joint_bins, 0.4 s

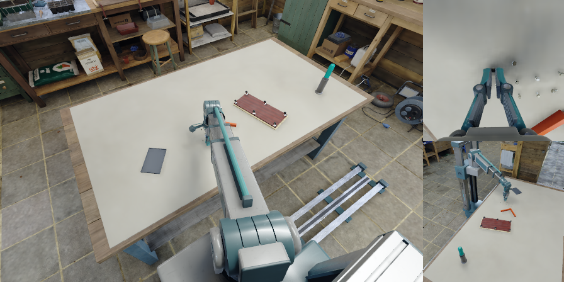R joints 24 75 79 79 6 -80 -104, 587 -213 25, -5 12 -99, 98 -19 -7, 6. Torso joints 680. Base. Camera 18 130 902, 51 -33 -79, -54 -84 0

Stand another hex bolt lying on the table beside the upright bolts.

128 127 128 128 128 129 128 0 128 128 128 128
